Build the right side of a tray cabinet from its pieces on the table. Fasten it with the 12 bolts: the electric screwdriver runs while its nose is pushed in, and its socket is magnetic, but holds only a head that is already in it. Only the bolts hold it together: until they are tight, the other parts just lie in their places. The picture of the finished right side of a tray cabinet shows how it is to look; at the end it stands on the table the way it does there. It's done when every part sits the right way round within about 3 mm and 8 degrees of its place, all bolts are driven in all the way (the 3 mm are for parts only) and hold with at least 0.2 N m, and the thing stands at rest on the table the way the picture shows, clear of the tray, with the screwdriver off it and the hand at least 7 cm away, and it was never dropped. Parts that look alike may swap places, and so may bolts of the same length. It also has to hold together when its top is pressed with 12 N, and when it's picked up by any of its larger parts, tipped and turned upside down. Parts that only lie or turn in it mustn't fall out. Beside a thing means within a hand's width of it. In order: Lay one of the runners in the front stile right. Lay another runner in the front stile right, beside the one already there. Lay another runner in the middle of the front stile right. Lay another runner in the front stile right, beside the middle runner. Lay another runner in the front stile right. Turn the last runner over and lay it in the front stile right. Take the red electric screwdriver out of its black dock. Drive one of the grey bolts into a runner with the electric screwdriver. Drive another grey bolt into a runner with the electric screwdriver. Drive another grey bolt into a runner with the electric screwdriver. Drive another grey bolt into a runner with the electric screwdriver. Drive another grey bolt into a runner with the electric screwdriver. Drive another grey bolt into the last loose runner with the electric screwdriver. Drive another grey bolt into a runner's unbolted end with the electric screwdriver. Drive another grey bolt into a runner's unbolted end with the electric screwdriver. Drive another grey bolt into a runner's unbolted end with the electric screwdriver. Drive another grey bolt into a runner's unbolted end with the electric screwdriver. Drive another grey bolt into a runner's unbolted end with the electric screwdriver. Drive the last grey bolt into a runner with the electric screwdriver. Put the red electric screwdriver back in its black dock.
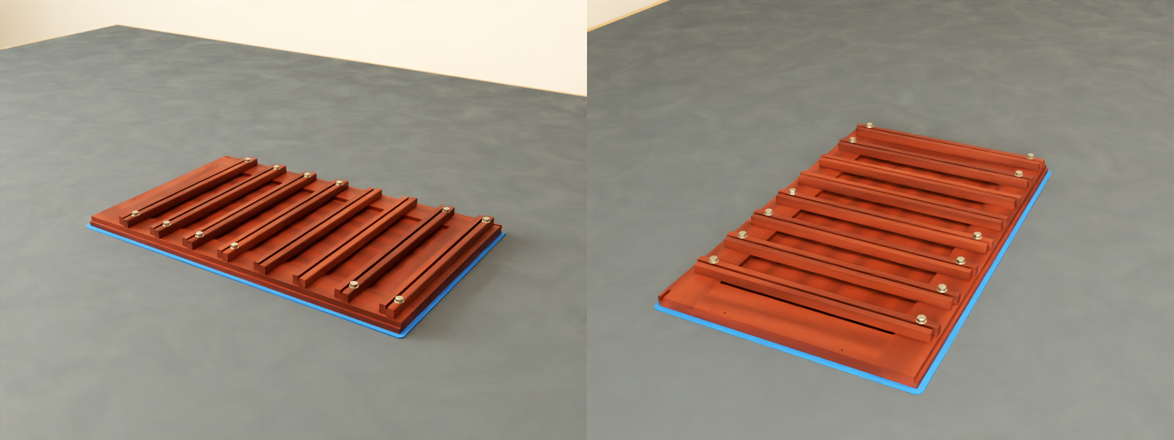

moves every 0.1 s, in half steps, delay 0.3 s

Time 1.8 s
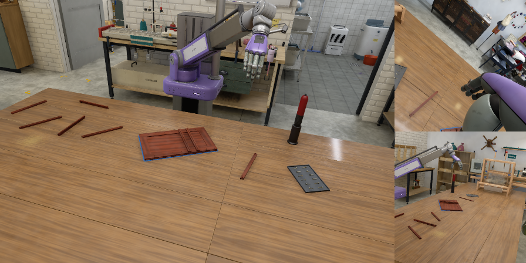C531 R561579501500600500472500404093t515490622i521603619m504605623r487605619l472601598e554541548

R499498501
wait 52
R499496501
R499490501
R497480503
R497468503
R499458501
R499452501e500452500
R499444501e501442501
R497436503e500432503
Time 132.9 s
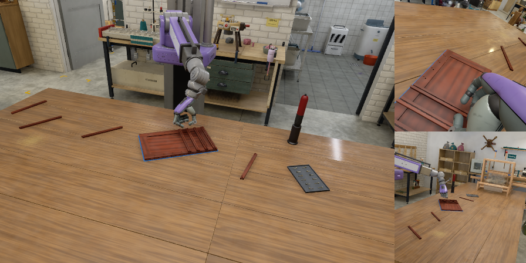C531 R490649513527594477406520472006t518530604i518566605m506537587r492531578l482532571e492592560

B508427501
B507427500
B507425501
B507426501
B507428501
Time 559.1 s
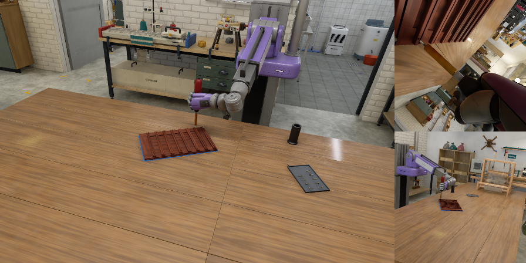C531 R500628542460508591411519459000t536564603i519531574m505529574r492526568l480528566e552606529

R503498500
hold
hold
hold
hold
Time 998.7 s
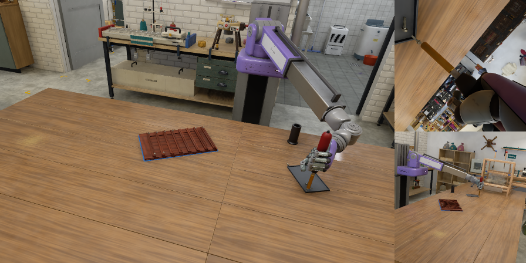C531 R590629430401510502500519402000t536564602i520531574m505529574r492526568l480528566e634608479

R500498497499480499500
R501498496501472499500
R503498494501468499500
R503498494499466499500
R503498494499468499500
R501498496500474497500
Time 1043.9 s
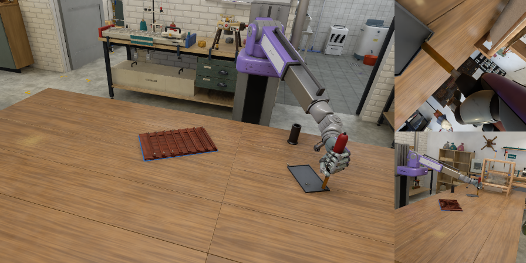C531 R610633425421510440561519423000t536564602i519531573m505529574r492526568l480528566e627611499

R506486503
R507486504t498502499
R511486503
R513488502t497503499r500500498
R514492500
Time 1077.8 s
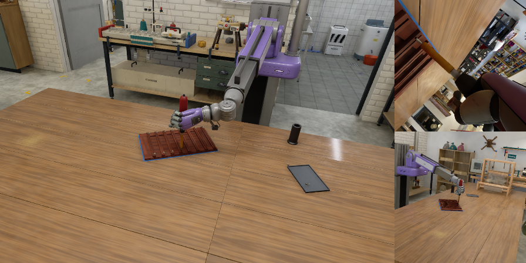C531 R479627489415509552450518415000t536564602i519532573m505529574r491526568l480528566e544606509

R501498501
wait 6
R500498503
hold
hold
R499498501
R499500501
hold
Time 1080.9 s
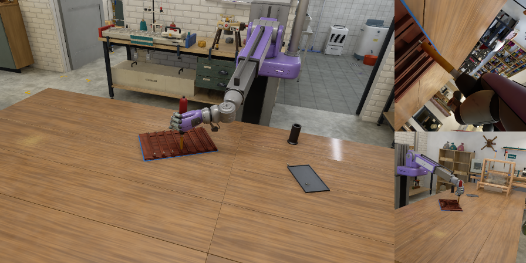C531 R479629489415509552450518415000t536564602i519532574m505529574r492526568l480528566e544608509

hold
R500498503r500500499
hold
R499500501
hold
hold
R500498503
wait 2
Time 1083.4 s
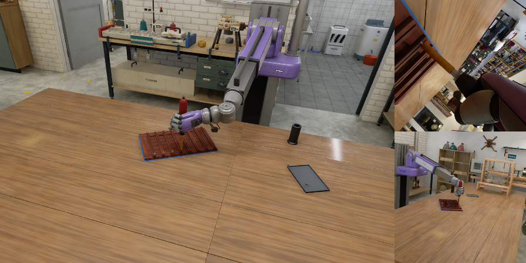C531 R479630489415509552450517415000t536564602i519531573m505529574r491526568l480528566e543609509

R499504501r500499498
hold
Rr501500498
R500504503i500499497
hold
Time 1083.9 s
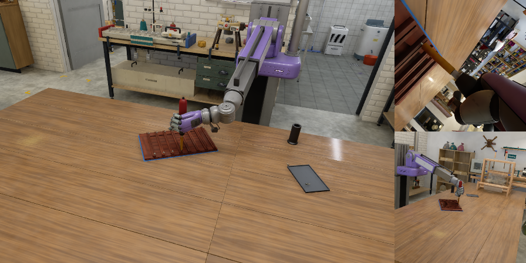C531 R479630489415510552450517415000t536564602i519531573m505529574r491526568l480528566e543609509

hold
R500504500
Ri501499497
R499506501
R499504501
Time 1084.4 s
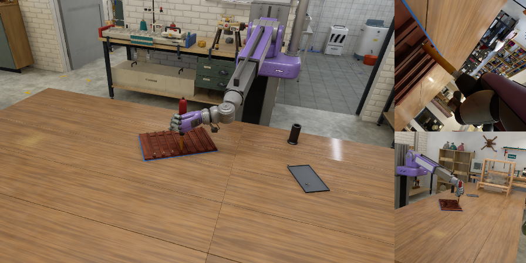C531 R478631490415510552451517415000t535564602i519531573m505529574r492526568l480528566e543609509

hold
R500504500
hold
hold
R500504503
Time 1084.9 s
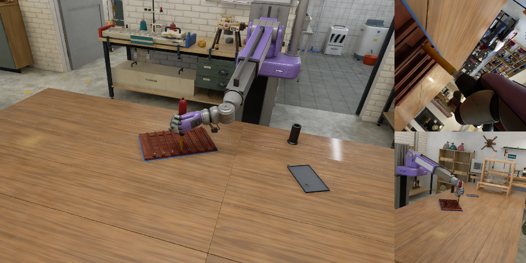C531 R478631489415510552451517415000t535564602i519531573m505529574r492526568l480528566e543609509

Rl502501487
R499504501r499500499
hold
Ri502499497
hold
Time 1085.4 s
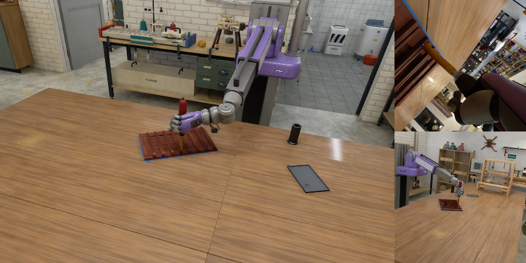C531 R478631490415510551451517415000t535564602i519531574m505529574r492526568l480528566e543610509

hold
hold
hold
R499506501i501500497r501500498
hold
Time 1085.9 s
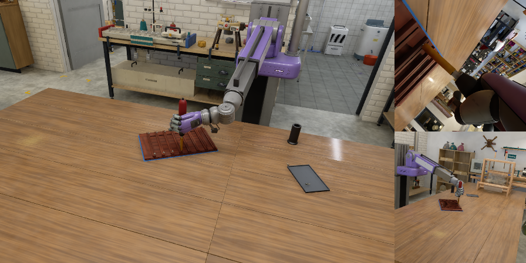C531 R478631489415510551451517415000t536564602i519531574m505529574r491526568l480528566e543610509

hold
hold
hold
R501504501
hold
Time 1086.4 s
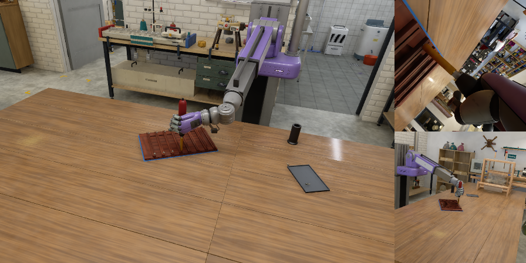C531 R478632490415510551451517415000t536564602i519532574m505529574r492526568l480528566e543610509

Ri500499497
R499504501
R499506501
hold
Rr499500498
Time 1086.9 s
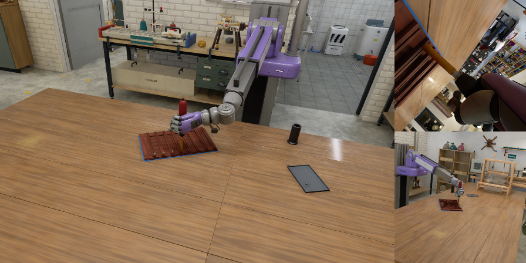C531 R478632490415510552451517415000t536564602i519532574m505529574r492526568l480528566e543610509

hold
hold
hold
hold
hold
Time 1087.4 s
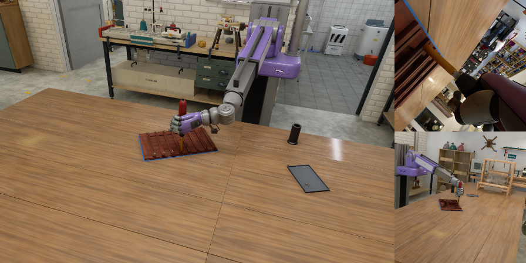C531 R478632490415511552451517415000t536564602i519532574m505529574r491526568l480528566e543610509

R499506501
Rr501500498l502501486
R499504501
hold
hold
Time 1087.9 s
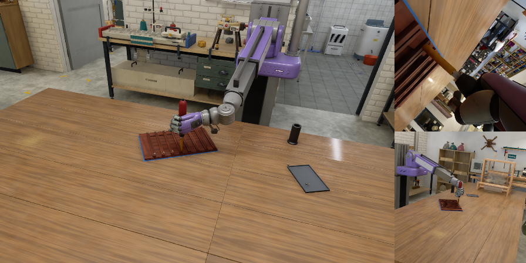C531 R478632490415511551451517415000t536564602i519532574m505529574r491526568l480528566e543611509

Rl502501486
Ri501499497
R499506501
hold
Rl503501485
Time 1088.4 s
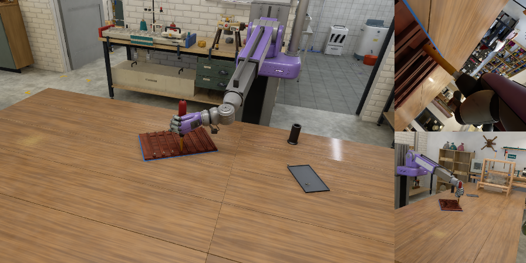C531 R478632489415511551451517415000t536564602i519532574m505529574r492526569l479528566e543610509

hold
R500502500
R500498500l502501485
R500494500503500500500
R496496499504500496500r500499498
R492498497506500492500
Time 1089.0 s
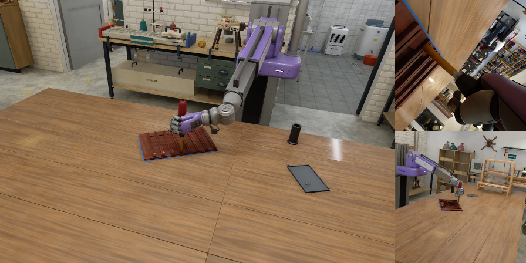C531 R478632489415511552451517415000t536564602i519532574m505529574r492526569l480528566e543610509

R489504494507500487500
R486504494507500485500
R483506494507500482500i502499496
R483506494507498482500
R483508494507498482500
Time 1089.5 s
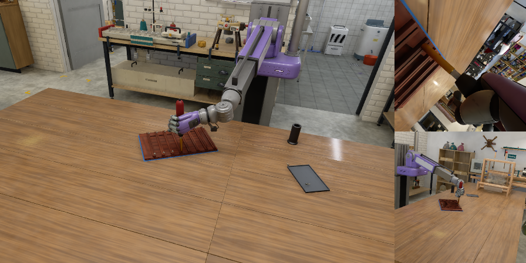C531 R477632488416515552452524416000t536564602i519532574m505529574r492526568l480528566e541607508

R483508494507500482500
R485508495507500482500r500500498
R485508495506500483500i501499496
R486508497506500483500l503501485
R486508497506500483500r500501498
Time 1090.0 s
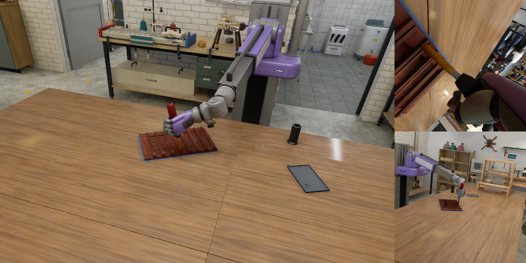C531 R472635487419525553458538418000t536564602i520531574m505529574r492526568l480528566e533602504

R489506497506500486500
R493502498503500489500i500499496
R497496500
R499488499
R499482496
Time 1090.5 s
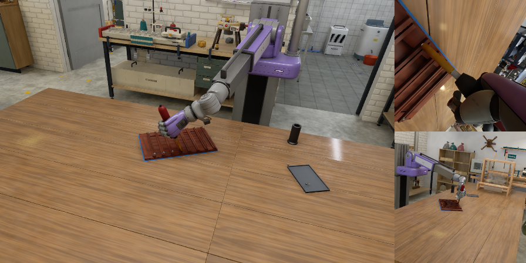C531 R469637486423533555463547420000t536564602i519531574m505529574r492526568l480528566e527598501

R499482496l502501485
R499488499
R500492500
hold
hold
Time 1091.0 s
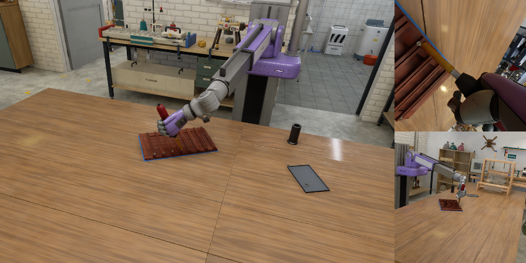C531 R469635485423534555463547420000t536564602i519531573m505529574r492526568l480528566e527597501

Rr499500498
hold
hold
hold
hold
hold
Rr500499498
hold
hold
Ri501499497
hold
Rr501500498
hold
hold
hold
hold
hold
hold
Rr499500498
hold
hold
Rr500501498
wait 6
R503496500500498500500r500500498
R510494493500496500500
R523490483499492501500
R542484468497486503500
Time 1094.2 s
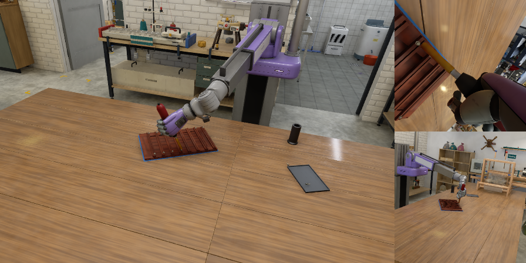C531 R469634484423533555463547420000t536564602i519531574m505529574r492526568l480528566e526596501

R559480454496480504500
R569476445494478506500r500499498
R575476439494476506500
R577478442494476506500
R577482448494474506500
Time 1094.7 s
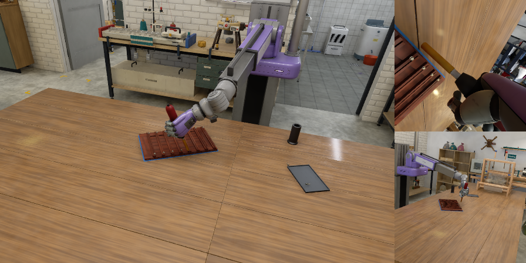C531 R478632477417532546471545416000t536564602i519531574m505529574r492526568l480528566e534595499

R581484452494474506500
R587486449494474506500r499500498
R591486451491476506500
R593488455491476506500
R593488458493476504500
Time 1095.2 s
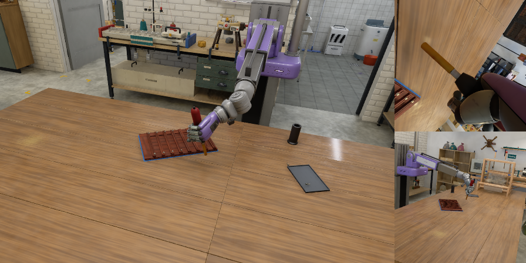C531 R499627460407527524489540409000t536564602i519531574m505529574r492526568l480528566e554594496

R591490462493476504500
R593492463493476504500r500500498
R595492466493474504500
R597492468493474504500
R597492471491476503500
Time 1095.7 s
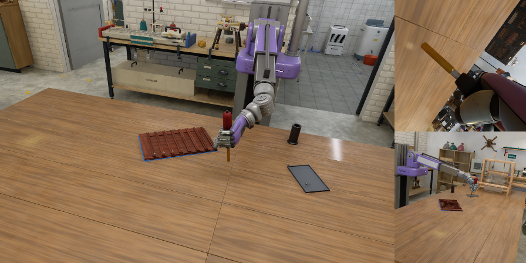C531 R522625448403523502506534406000t536564602i519531574m505529574r491526568l480528566e572595496

R598492472491476503500
R597494473493476501500
R601496478493476501500r500501498
R602500482491476503500
R603500486491476503500
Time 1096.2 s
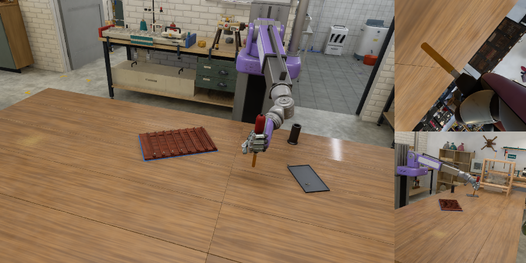C531 R547623439404519481524529407000t536564602i519531574m505529574r491526568l480528566e589597498

R602502488493476501500
R603500495493476501500
R603500500492476500500
R603502503492476500500
R595504500492478500500
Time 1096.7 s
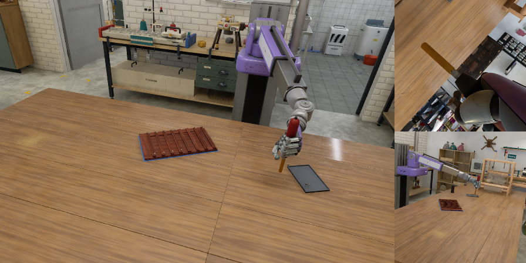C531 R573624434409514461542524412000t536564602i519531574m505529574r492526568l480528566e605600502

R586508500493480501500r500500498
R575514500494484500500
R548522501496488499500
R525526500
R506524503r500499498
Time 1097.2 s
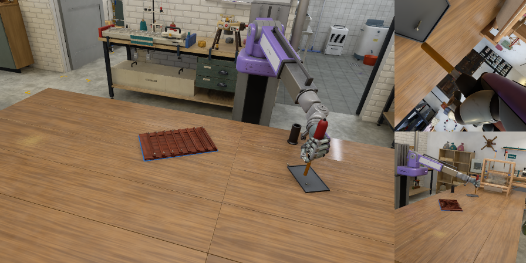C531 R595626433417509445555520419000t536564602i519531574m505529574r492526568l480528566e616604506

R499516504
hold
R499500501501500499500
R499496501
Ri502499496
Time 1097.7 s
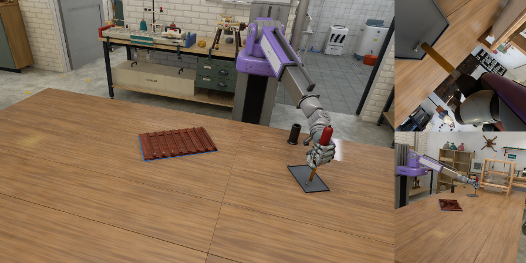C531 R600632433419509442559518421000t536564602i519531574m505529574r492526568l480528566e620610507

R497496503501500499500
hold
hold
R500496503
Ri501500496
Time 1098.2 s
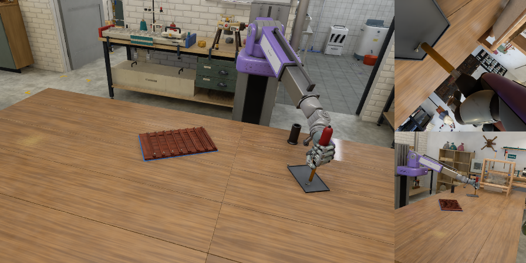C531 R600632433419509442559519421000t536564602i520531574m505529574r492526568l480528566e620610507

Rr500500499
hold
Ri500499496
hold
Rr500501498
hold
Ri501499497
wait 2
R496496501
R486496494r500500498
R476498487
R478502488
R486506494
R496506501
R499504501r500499499
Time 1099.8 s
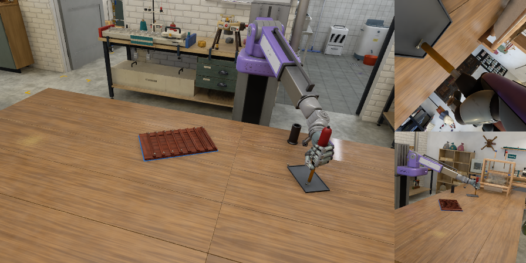C531 R598632431419509442558519421000t536564602i519532573m505529574r492526568l480528566e617610505

R499500504501502499500
R497498506501506499500
R496498510501512499500
R494498511500518500500
R496498513500520500500
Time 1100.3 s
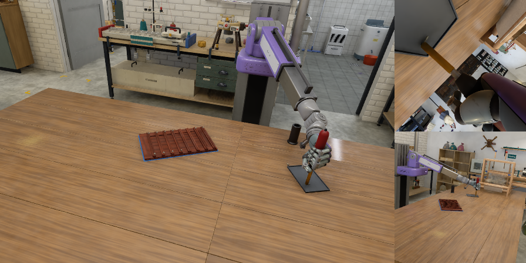C531 R597634431418510443558519421000t536564602i519532573m505529574r492526569l480528566e617611504

R496498513500522500500i501498497r499500498
R496498513500522500500
R497498511500522500500
R496496513500522500500
R497496514500522500500
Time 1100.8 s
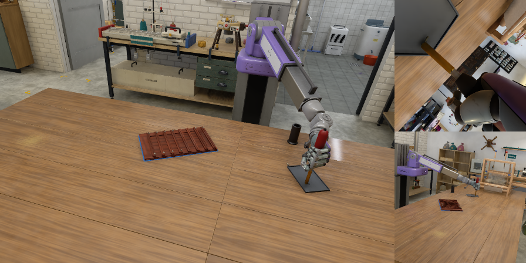C531 R595634433411510454547519414000t536564602i519532574m505529574r492526569l480528566e622611503

R497496514500522500500r500500498
R498496513500520500500
R498498513501522499500i500499496
R498498513501522499500
R498498513500522500500
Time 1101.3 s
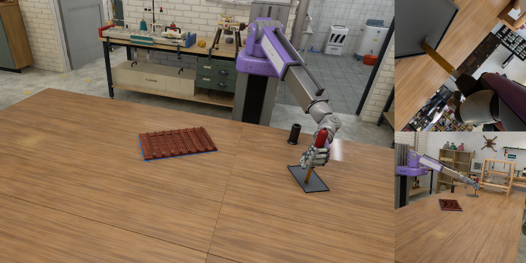C531 R594634437404509473528519406000t536564602i519531574m505529574r491526568l480528566e629612499

R503496511500520500500i501500497
R508496506500516500500
R514498500500512500500r501501498
R520498495
R526496489
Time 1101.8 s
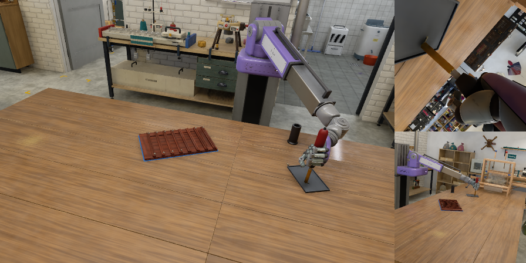C531 R595634440401510490511519402000t536564602i519531573m505529574r491526568l480528566e635612494

R530496488
R530498488
R529496486
R527496485r499500498
R524496488
